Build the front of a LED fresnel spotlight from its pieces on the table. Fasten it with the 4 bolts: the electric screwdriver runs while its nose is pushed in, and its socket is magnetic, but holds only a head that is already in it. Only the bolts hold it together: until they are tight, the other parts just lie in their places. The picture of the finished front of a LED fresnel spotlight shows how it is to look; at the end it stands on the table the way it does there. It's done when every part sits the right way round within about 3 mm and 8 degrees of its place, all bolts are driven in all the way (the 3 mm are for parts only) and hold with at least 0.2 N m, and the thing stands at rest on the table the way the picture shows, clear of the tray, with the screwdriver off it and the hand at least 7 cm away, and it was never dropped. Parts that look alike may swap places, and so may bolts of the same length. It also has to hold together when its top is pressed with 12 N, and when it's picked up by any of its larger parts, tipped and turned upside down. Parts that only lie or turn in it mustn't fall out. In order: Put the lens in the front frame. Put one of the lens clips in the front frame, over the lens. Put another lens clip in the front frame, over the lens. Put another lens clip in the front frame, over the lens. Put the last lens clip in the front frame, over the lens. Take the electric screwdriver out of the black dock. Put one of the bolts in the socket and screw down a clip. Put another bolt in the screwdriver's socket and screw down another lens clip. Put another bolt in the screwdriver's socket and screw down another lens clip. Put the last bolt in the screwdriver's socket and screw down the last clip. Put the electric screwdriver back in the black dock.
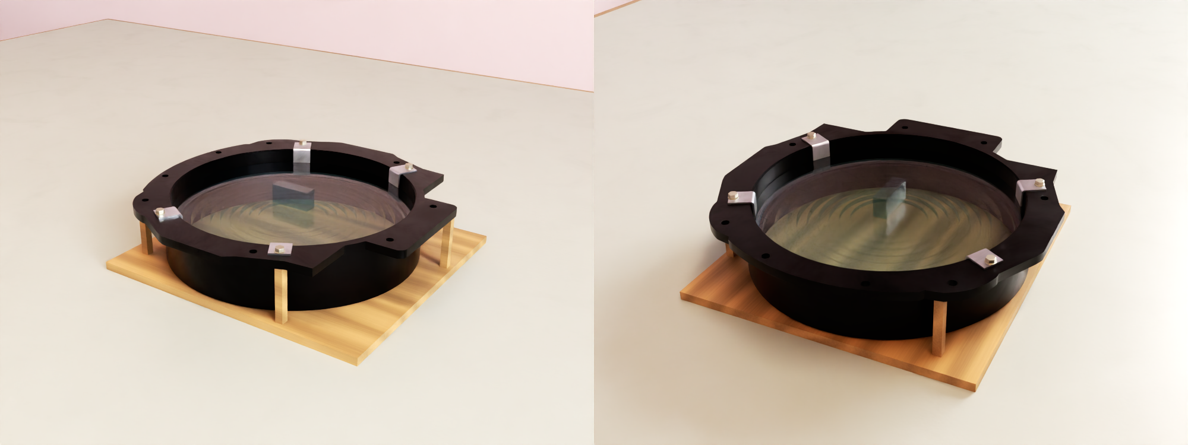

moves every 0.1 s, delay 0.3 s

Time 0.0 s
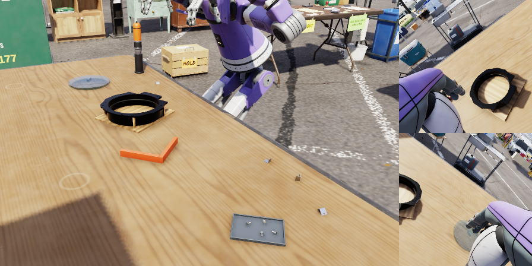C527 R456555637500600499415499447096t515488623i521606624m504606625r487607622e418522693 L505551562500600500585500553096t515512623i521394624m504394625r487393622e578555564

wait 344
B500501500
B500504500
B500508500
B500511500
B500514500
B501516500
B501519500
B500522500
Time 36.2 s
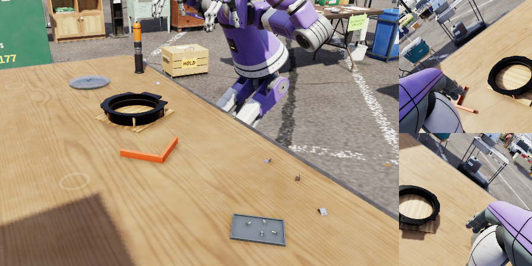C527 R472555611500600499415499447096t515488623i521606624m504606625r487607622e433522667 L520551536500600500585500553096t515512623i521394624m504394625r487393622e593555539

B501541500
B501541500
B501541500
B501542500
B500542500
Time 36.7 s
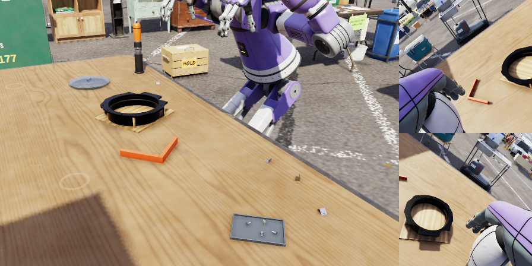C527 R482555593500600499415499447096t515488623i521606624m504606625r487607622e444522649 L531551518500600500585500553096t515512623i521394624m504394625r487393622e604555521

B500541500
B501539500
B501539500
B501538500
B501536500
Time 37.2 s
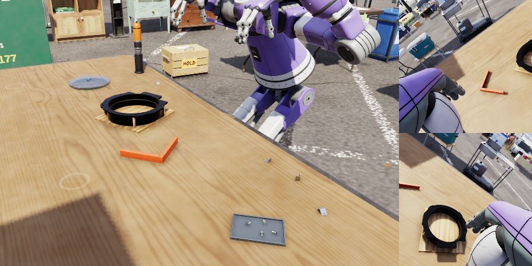C527 R494555575500600500415499447096t515488623i521606624m504606625r487607622e455522631 L542551500500600500585500553096t515512623i521394624m504394625r487393622e615555503

B501535500
B500532500
B500531500
B501529500
B501526500
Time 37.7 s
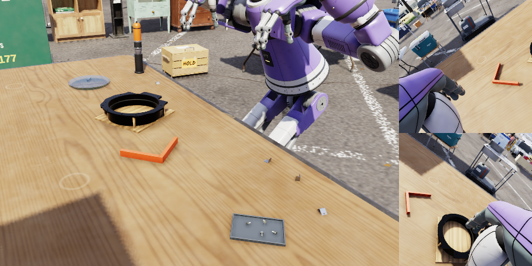C527 R504555557500600499415499447096t515488623i521606624m504606625r487607622e466522612 L553551482500600500585500553096t515512623i521394624m504394625r487393622e627555483

B501523500
B500520500
B500518500
B500516500
B500513501
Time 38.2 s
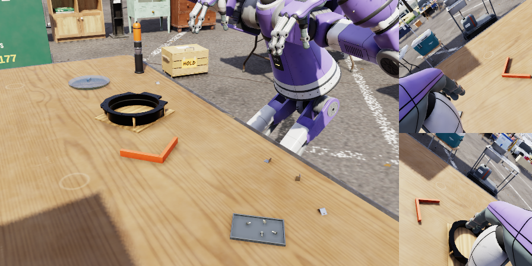C527 R511555545500600500415499447096t515488623i521606624m504606625r487607622e472522602 L559551470500600500585500553096t515512623i521394624m504394625r487393622e633555474

B500509500
B500506500
hold
hold
hold
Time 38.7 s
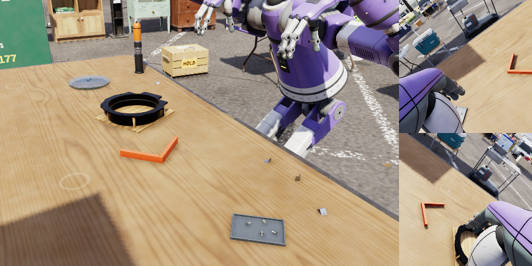C527 R515555539500600500415499447096t515488623i521606624m504606625r487607622e476522595 L564551464500600500585500553096t515512623i521394624m504394625r487393622e637555467

hold
hold
hold
hold
hold
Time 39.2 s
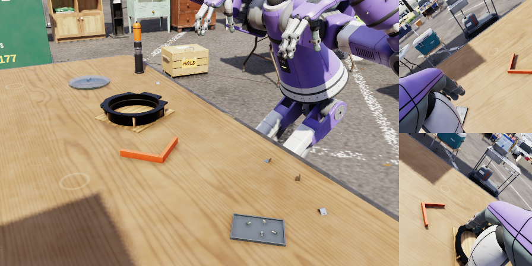C527 R515555539500600499415499447096t515488623i521606624m504606625r487607622e477522595 L564551464500600500585500553096t515512623i521394624m504394625r487393622e637555467

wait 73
Ri501500500r500489501
Ri502500500m501500500r500458494
Ri502500500m502500500r502437467
Rr503451448
Rr502480459
Rr501497481
Rr500499493
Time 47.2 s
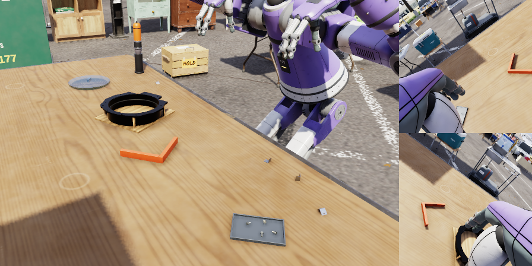C527 R515555539500600499415499447096t515488623i523605624m505606625r489549601e477522595 L564551464500600500585500553096t515512623i521394624m504394625r487393622e637555467

Rr500500494
hold
R501501500501500499500
R502504501502501497500e500500501
R504508502504502493500e499499504
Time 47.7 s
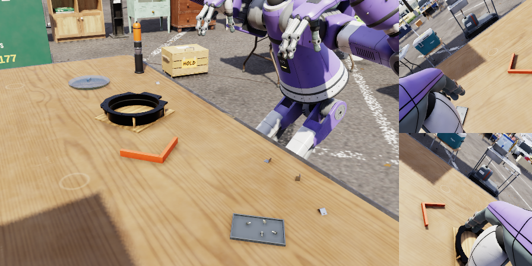C527 R515555539500600499415499447096t515488623i523606624m506606625r490540568e477522595 L564551464500600500585500553096t515512623i521394624m504394625r487393622e637555467

R507511504506503489500e499498505
R510513505507504485500e499498506
R514515507509507481500e499498508
R517514507510509476500e499498510
R521511507511512472500e498498511
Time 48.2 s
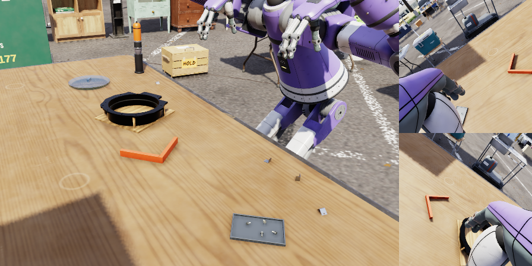C527 R517557540509599505415510449096t515488623i523606624m506606625r490540566e476522596 L564551464500600500585500553096t515512623i521394624m504394625r487393622e637555467

R523506505511516469500e498497512
R525500502511520466500e498498513
R525492496511524463500e499498515
R522483488510529461500e499498516
R516474479510533458500e499498517
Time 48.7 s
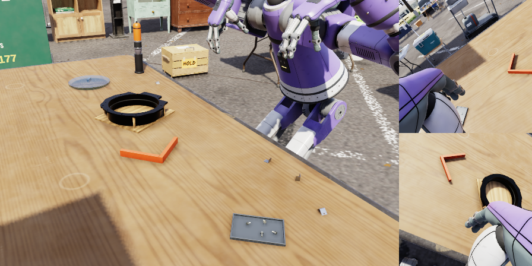C527 R529563544552584517422555471096t515488623i523606624m506606625r490540566e476521601 L564551464500600500584500553096t515512623i521394624m504394625r487393622e637555467

R505465470509537458500e499498517
R491461461509540458500e499499517
R475457455509542458500e499499517
R457458453508543459500e500500518
R439459453508545459500e500500519
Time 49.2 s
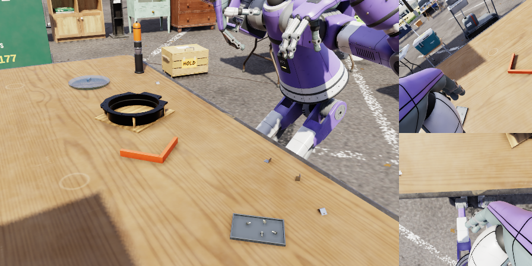C527 R540551535595527486475596516096t515488623i523606624m506606625r490540566e475519608 L564551464500600500585500553096t515512623i521394624m504394625r487393622e637555467

R425466459507544461500e500501518
R414471467507543463500e500501518
R406479477506541464500e500502517
R404486488505539466500e501501517
R409494498504535469500e501501515
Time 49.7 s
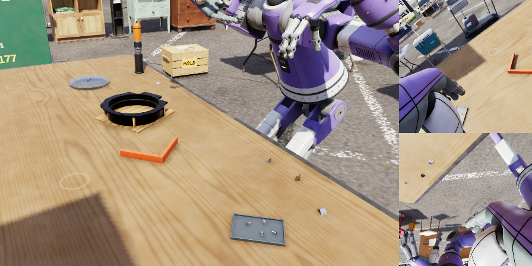C527 R516528509557474422559579517096t515488623i523606624m506606625r490540566e475519617 L564551464500600500585500553096t515512623i521394624m504394625r487393622e637555467

R417499506503531472500e501502514
R424502511502528475500e501501512
R435505514502524479500
R451505514501519483500e501501508
R464505512500514487500
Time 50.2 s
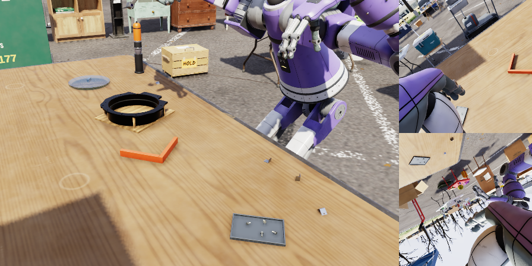C527 R466521501480473406590533472096t515488623i523606624m506606625r490540566e475519624 L564551464500600500585500553096t515512623i521394624m504394625r487393622e637555467

R477503509500509492500
R488501505
hold
hold
hold
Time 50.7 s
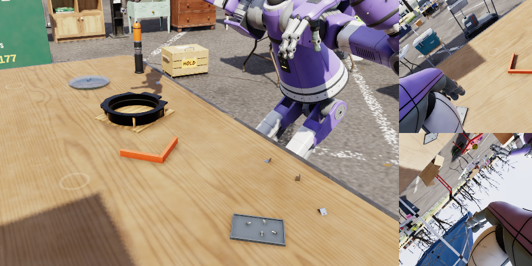C527 R440524508446485417583508445096t515488623i523606624m506606625r490540566e475520628 L564551464500600500585500553096t515512623i521394624m504394625r487393622e637555467

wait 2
R496501501500502498500
R481504507500507492500
R459510518500515484500
R436518533500524475500
R421528550498531466500
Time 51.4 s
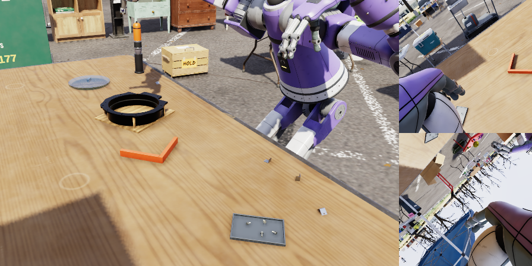C527 R438524508445486418582507443096t515488623i523606624m506606625r490540566e475520628 L564551464500600500585500553096t515512623i521394624m504394625r487393622e637555467

R412539570495538458500
R411551590491544453500
R417563610487549448500e501524524
R433572622483552448500e503524525
R455574626480554451500
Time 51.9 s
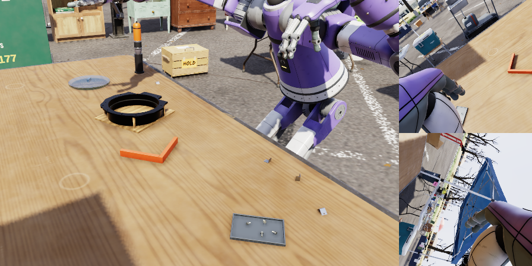C527 R404537529416521450544473414096t515488623i523606624m506606625r490540566e475525634 L564551464500600500585500553096t515512623i521394624m504394625r487393622e637555467

R475571624479555455500e506521523
R495566613481551461500
R508555597483546468500
R515545581486540474500
R515532558490530481500
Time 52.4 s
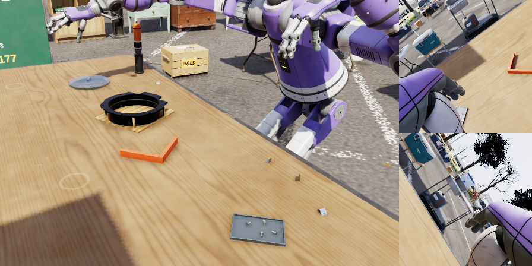C527 R374576591448586502431460439096t515488623i523606624m506606625r490540566e476537646 L564551464500600500585500553096t515512623i521394624m504394625r487393622e637555467

R511518534495519489500
R506508516498509495500
hold
hold
R500500500
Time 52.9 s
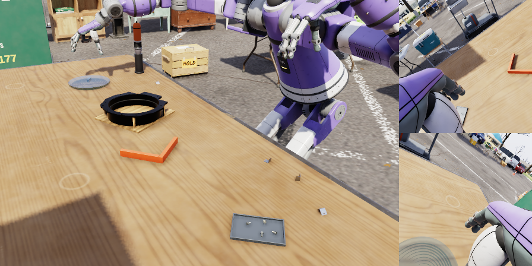C527 R380597627490600500400490500096t515488623i523606624m506606625r490540566e479543653 L564551464500600500585500553096t515512623i521394624m504394625r487393622e637555467

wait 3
R500501500t500504501i500492501m500496500
R500502500t500510501i500487501m500490500
R500505500t500511501i500486500m500488500
R500509500t500513500i501488500m500488500
R500513500t500512500i501488500m500488500
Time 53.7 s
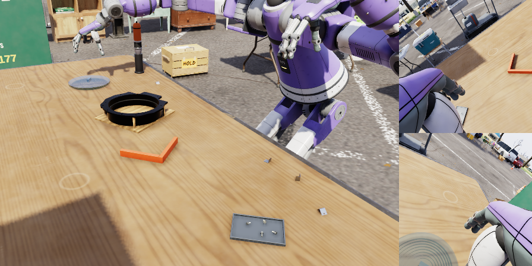C527 R380597628491600500400491502096t515490624i523600625m506604625r490540566e479543654 L564551464500600500585500553096t515512623i521394624m504394625r487393622e637555467

R500514500t500512500i500487500m500488500
R500515500t500513500i500488500m500488500
R500515499t500511500i500488500m500488500
R500516499t500510500i500495500m500488500
R500516500t500509500i500495500m501490500
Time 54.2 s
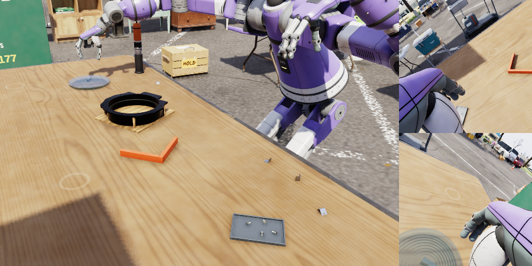C527 R380604628491600500400491502052t515512624i524576625m506582625r490540566e478545653 L564551464500600500585500553096t515512623i521394624m504394625r487393622e637555467

R500516501t500504500i500497500m501495500
R500516501t500503500m500497500e498502496
R500516500
R500515500t500507498i499496499m500496498r500500499
R501514501t501514497i499493499m500493498r500500497
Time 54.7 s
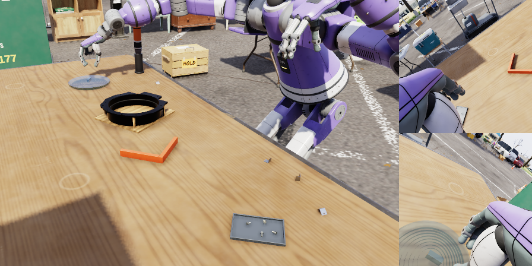C527 R380611628491600500400491502030t515523624i524568625m507569625r490540566e478547652 L564551464500600500585500553096t515512623i521394624m504394625r487393622e637555467

R500508500t501513497i499493499m500494498
R499505499t500496502i501503501m500503502r500500502
Ri501506501m500506502r500500503
Rt499491502
hold
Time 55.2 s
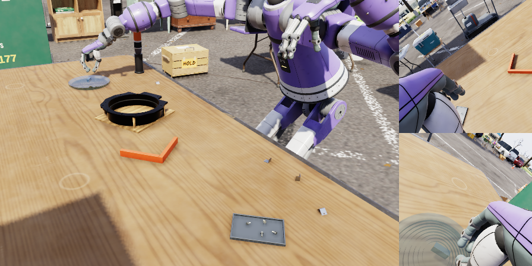C527 R381618628491600500400491502012t516535622i523562625m506562624r490540564e477550650 L564551464500600500585500553096t515512623i521394624m504394625r487393622e637555467

hold
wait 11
R499502496
R498505491
R496508486
R496510485
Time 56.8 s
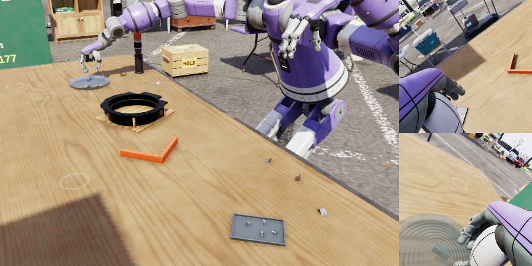C527 R380618628491600500400491502026t515526624i524567625m506568625r490540566e477550650 L564551464500600500585500553096t515512623i521394624m504394625r487393622e637555467

R497510489
R499510496
R499510499
R500509500
hold
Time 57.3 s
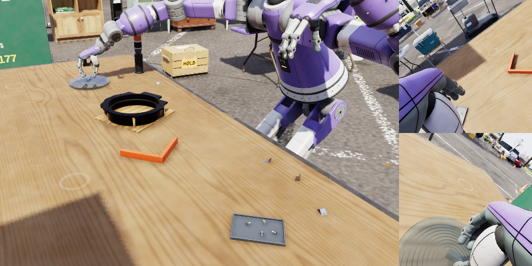C527 R379622622492600500400492502026t515526624i524567625m506568625r490540566e475552645 L564551464500600500585500553096t515512623i521394624m504394625r487393622e637555467

R500502500
Rt500502500i500498500m500498500
Rt500505500i500495500m500495500
Ri500495500m500495500
Rt500505500i500495500m500495500
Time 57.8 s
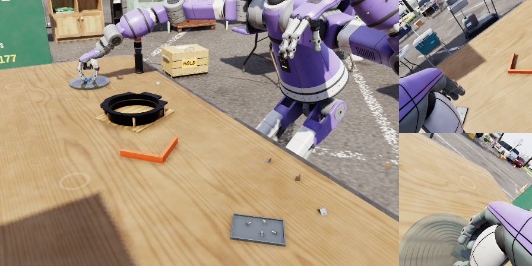C527 R379625622491600500400491502026t515526624i524567625m506568625r490540566e474553644 L564551464500600500585500553096t515512623i521394624m504394625r487393622e637555467

Rt500504500i500495500m500495500
Rt500505500i500495500m500495500
Rt500505500i500494500m500494500
Rt500505500i500494500m500494500
Rt500505500i500499500m500499500
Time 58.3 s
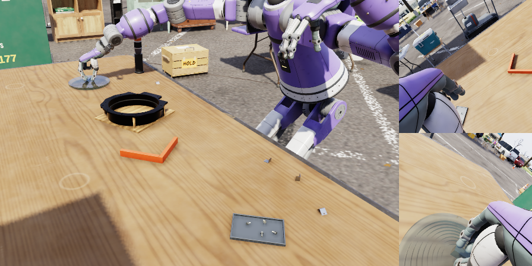C527 R379625622492600500400492502013t515532625i524560626m506560626r490540566e474554644 L564551464500600500585500553096t515512623i521394624m504394625r487393622e637555467

Rt500504499i499497499m500497499
Rt501511496i498493497m499494496r500500498
Rt502518493i498489496m499490495r500500497
Rt502520492i497489495m499489494r500500497
Ri497489496r500500497
Rr500500497
Rr500500497
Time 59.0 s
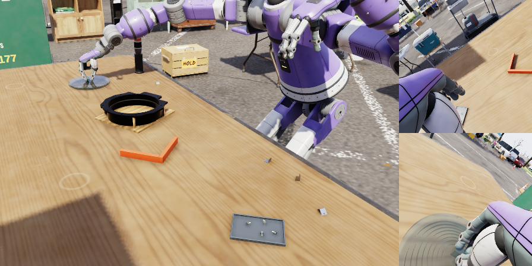C527 R379625622491600500400491502004t515537624i524556626m506556625r490540563e474554644 L564551464500600500585500553096t515512623i521394624m504394625r487393622e637555467

Rr500501497
R501497500r500501497
R501490499r500501497
R502476497r500501498
R504460494
R512455485500502500500r500501499e506476514
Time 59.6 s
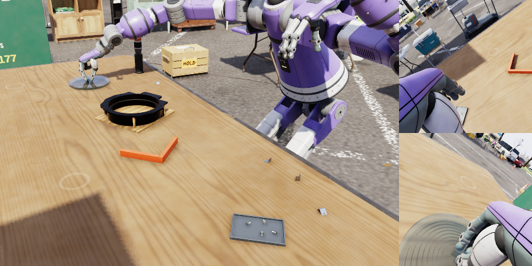C527 R379625622492600500400492502004t515537624i523556626m506556625r490541558e474553644 L564551464500600500585500553096t515512623i521394624m504394625r487393622e637555467

R520463473500504500500r500501499
R527477461500506500500m500490495
R531491457500508499500e500490498
R532497454499508499500
R534499453499508500500e494492487
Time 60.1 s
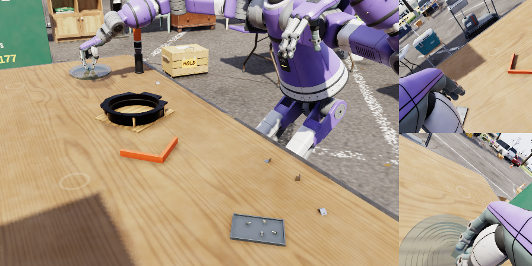C527 R385608614491600501401491506004t515537624i523556626m506556625r490543556e477544650 L564551464500600500585500553096t515512623i521394624m504394625r487393622e637555467

R535500455500508500500
R535497455500508500500
R536499454500508499500e490494474
R535499453500508499500
R535498453500508499500e490494464
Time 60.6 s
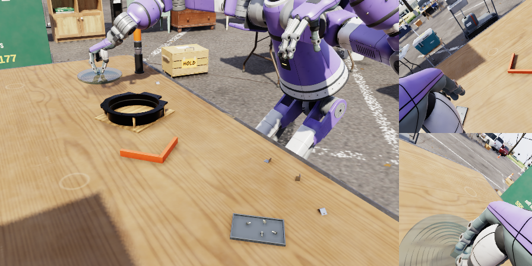C527 R401608594491600501402491519004t515537624i523555626m507556625r490543556e475541646 L564551464500600500585500553096t515512623i521394624m504394625r487393622e638554467

R536498453500508499500
R536499453500508500500e492496458
R535500455501507500500
R534497455501507500500e497499454
R533494455500508499500
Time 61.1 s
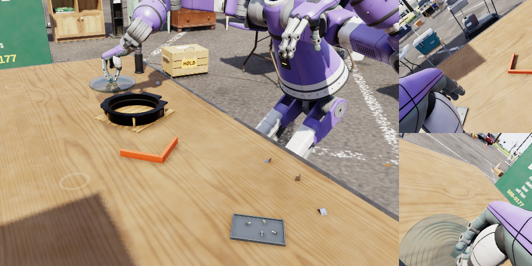C527 R420608570492600502406492533004t515536624i523555626m507556625r490543556e471539630 L564551464500600500584500554096t515512623i521394624m504394625r487393622e638554467

R533498455499508499500e502501452
R531500459500507499500
R523501470500505500500
R513502482500503500500
R506506494
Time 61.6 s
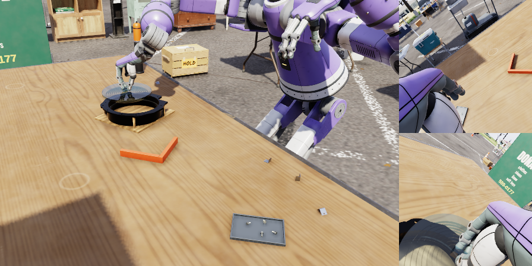C527 R440609545493600503412492547004t515536624i523555626m507556625r490543556e471540602 L564551464500600500585500553096t515512623i521394624m504394625r487393622e637555467

hold
hold
R500497500
Ri499490496
hold
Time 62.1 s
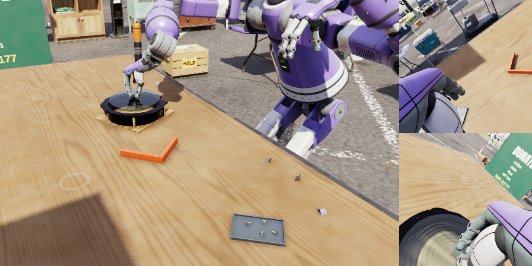C527 R445611539493600504414492550004t515536624i523555626m507556625r490543556e472542596 L564551464500600500585500553096t515512623i521394624m504394625r487393622e637555467

hold
Rt502520492
hold
hold
hold
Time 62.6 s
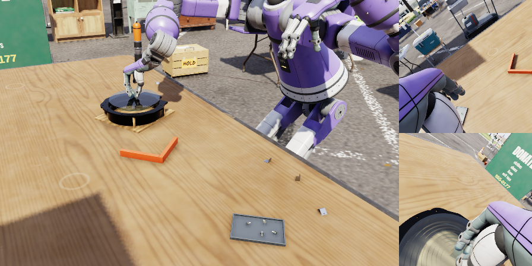C527 R445611539493600504414492550004t515536624i525555626m508556625r490543556e472542596 L564551464500600500585500553096t515512623i521394624m504394625r487393622e637555467

hold
Rt503520492
hold
hold
hold
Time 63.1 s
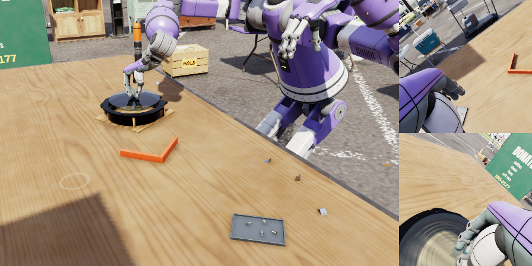C527 R445610539493600504414492550004t515536624i525555626m508556625r490543556e472542596 L564551464500600500585500553096t515512623i521394624m504394625r487393622e637555467

R500498500
R500500501499500501500
R499501502498500501500
R499502503497500501500
R499502503e499498505
R500503503498500500500
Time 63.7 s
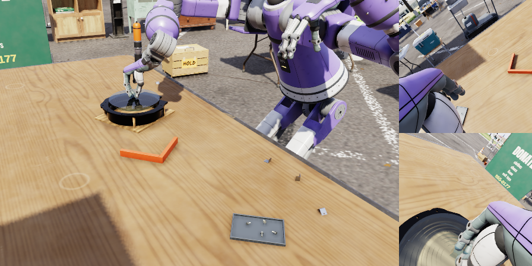C527 R445611539493600503414492550004t515536624i525555626m508556625r490543556e471543597 L564551464500600500585500553096t515512623i521394624m504394625r487393622e637555467

R500502502
R500502501
R501503500
R501503500
R500503500t503520492m498489495
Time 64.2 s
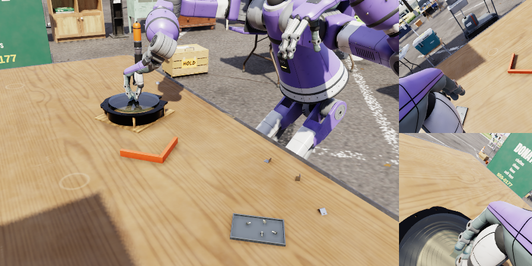C527 R444613540492600500414493550004t515536624i525555626m508556625r490543556e471543599 L564551464500600500585500553096t515512623i521394624m504394625r487393622e637555467

R501504500
R501497500
Rm498489495
hold
hold
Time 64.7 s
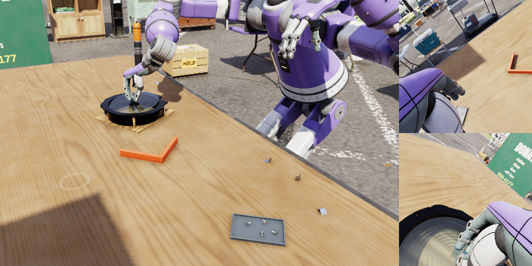C527 R444615540492600500414493550004t515537624i525555626m507556626r490543556e471544598 L564551464500600500585500553096t515512623i521394624m504394625r487393622e637555467

Rm500489495
hold
hold
Rt503519493
R500499500
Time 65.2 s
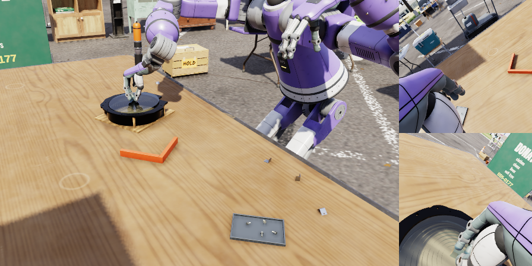C527 R444614540492600500414493550004t515537624i525555626m506556626r490543556e471544599 L564551464500600500585500553096t515512623i521394624m504394625r487393622e637555467

R499499499
R499500499
R500502500
R501503500
R501504500
R501504500
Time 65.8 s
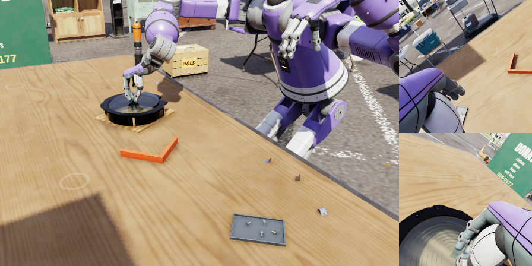C527 R444615540492600500414494550004t515536624i525555626m507556626r490543556e471544598 L564551464500600500585500553096t515512623i521394624m504394625r487393622e637555467

R500497500
R501495500
R500494500
Rt503520492
hold
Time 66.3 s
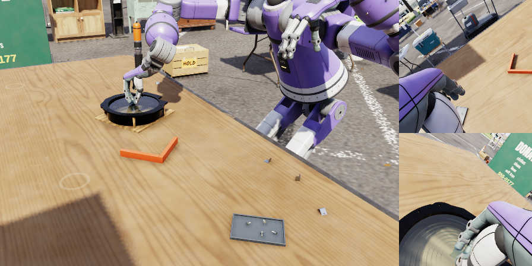C527 R444616540493600500414494550004t516536624i525555626m507556626r490543556e471545598 L564551464500600500585500553096t515512623i521394624m504394625r487393622e637555467

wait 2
R501498500
hold
R501499500
R501501500
R500503500
R501504500
R501503500
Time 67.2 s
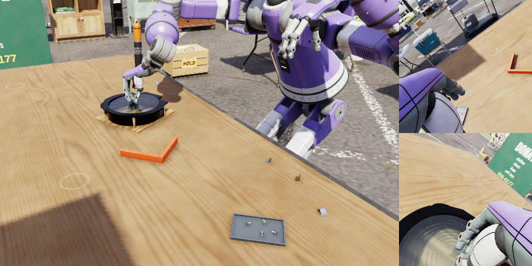C527 R444616540492600500414493550004t516537624i525555626m507556626r490543556e471545598 L564551464500600500585500553096t515512623i521394624m504394625r487393622e637555467

R500503500
R500503500
R500498500
hold
hold
